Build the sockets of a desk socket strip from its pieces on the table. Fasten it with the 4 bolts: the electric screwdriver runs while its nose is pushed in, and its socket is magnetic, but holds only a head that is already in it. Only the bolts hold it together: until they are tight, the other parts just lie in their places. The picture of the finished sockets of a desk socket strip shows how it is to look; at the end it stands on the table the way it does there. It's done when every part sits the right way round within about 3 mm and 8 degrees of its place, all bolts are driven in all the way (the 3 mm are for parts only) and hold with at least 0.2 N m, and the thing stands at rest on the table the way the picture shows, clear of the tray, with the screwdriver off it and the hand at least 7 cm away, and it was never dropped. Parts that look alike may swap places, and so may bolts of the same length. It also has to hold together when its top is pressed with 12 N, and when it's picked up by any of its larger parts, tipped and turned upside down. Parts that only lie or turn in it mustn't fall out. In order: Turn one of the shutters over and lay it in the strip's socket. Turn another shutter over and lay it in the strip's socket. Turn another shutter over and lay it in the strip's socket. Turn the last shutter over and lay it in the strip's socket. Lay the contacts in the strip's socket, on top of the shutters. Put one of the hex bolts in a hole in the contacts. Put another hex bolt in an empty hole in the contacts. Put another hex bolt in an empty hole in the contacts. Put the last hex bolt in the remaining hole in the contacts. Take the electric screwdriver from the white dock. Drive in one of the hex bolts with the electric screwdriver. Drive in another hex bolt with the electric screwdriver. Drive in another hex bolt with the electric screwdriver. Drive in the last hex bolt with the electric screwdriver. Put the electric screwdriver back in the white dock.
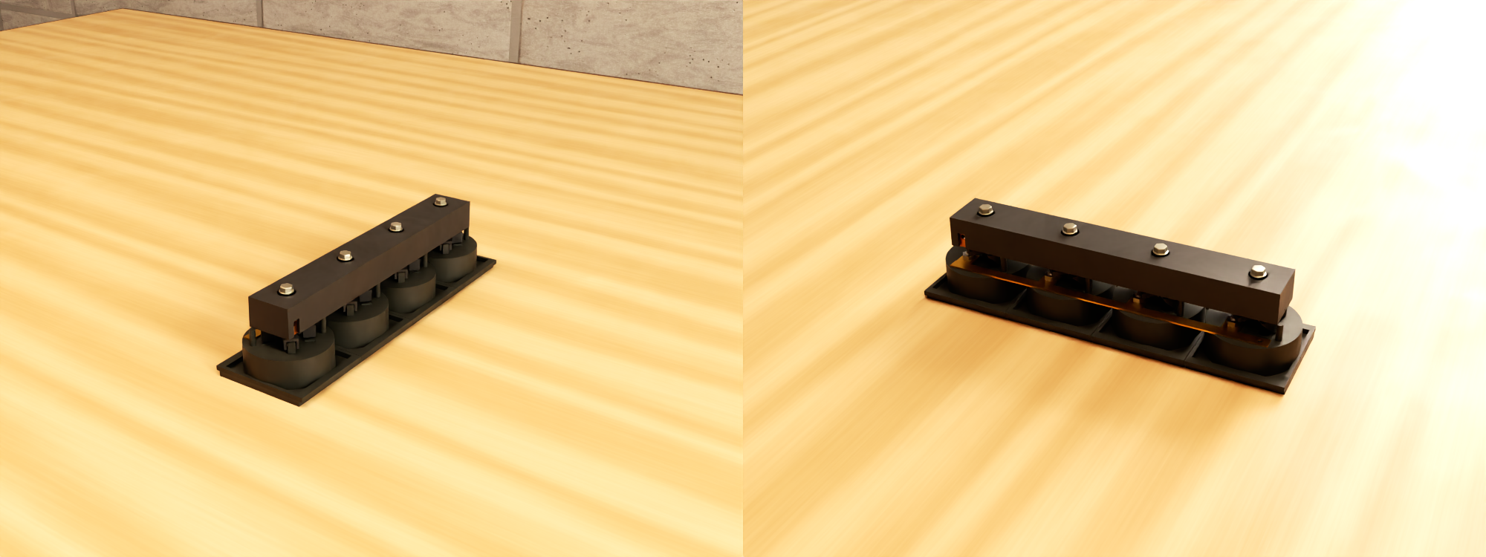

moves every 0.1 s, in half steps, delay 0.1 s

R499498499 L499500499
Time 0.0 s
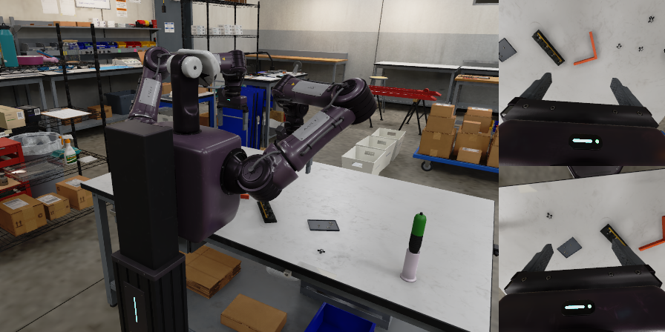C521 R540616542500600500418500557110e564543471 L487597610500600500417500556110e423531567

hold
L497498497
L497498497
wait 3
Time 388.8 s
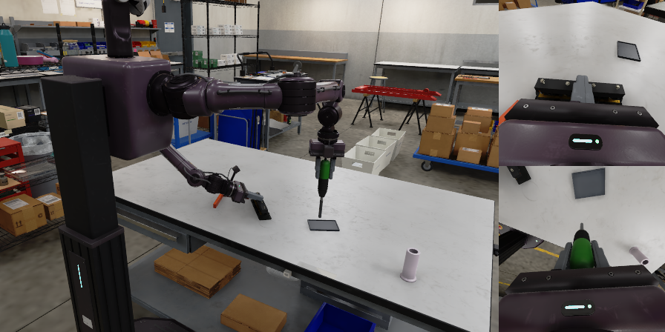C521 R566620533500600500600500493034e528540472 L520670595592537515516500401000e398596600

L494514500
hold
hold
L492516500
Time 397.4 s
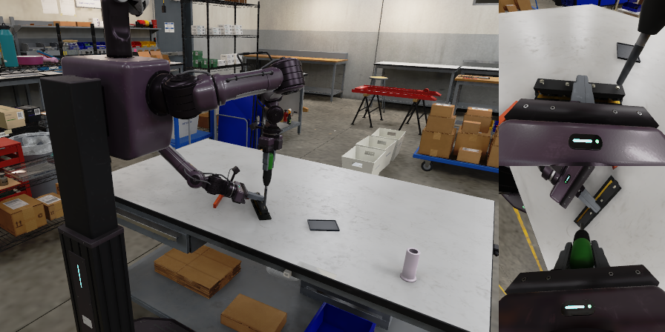C521 R523631580495600495556507582034e527534515 L520670595592535515516500401000e399597599

hold
hold
hold
hold
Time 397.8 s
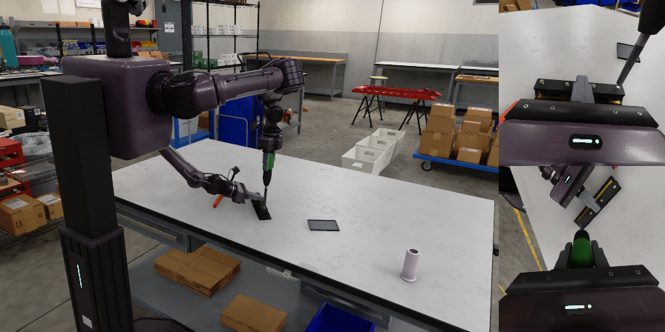C521 R523631580495600495556507582034e527534515 L520670595592535515516500401000e399597599

hold
hold
hold
hold
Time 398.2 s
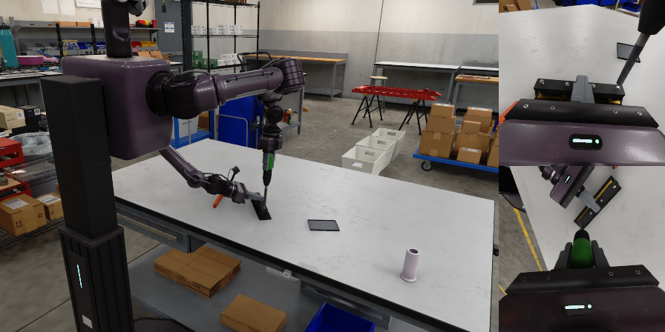C521 R523631580495600495556507582034e527534515 L520670595592535515516500401000e399597599

hold
hold
hold
hold
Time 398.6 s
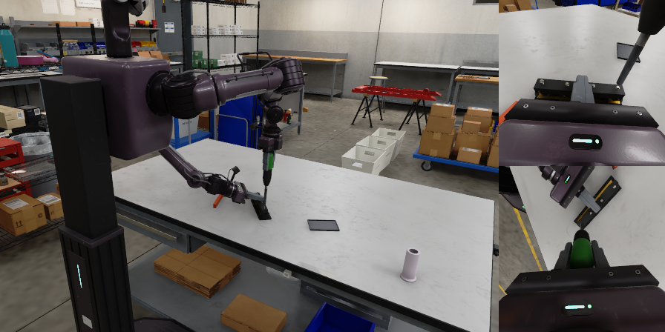C521 R523631580495600495556507582034e527534515 L520670595592535515516500401000e399597599

hold
hold
hold
hold
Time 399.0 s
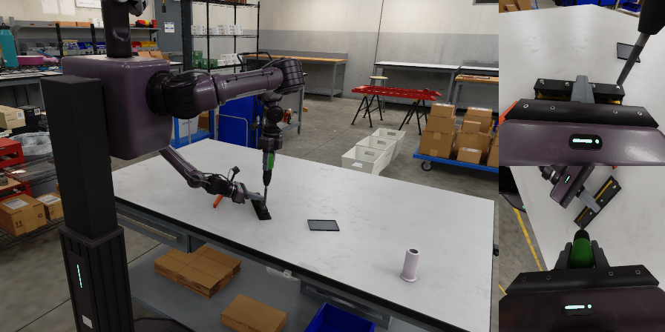C521 R523631580495600495556507582034e527534515 L520670595592535515516500401000e399597599

hold
R501498499501500501500
R509500492504500507500
R518504484507502513500
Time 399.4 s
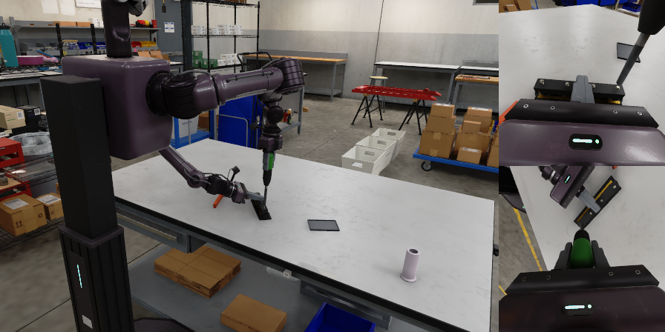C521 R523631580495600495556507582034e527534515 L520670595592535515516500401000e399597599

R523506481508502514500
R520506487508500512500
R509506495505500506500
R499508499
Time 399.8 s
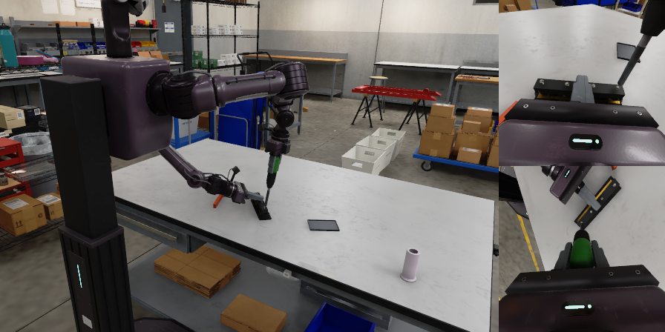C521 R528633577485599501556508583034e529536508 L520670595592535515517500401000e399597599

R496508501
R496506501
R497508500
R497508500
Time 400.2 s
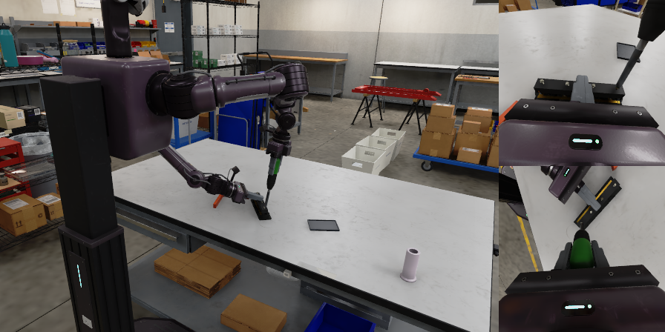C521 R528634577484599502556508583034e529537508 L520670595592535515516500401000e399597599

R492506500500500494500
R482506501499500487500
R476506500498500483500
R474506502499500482500
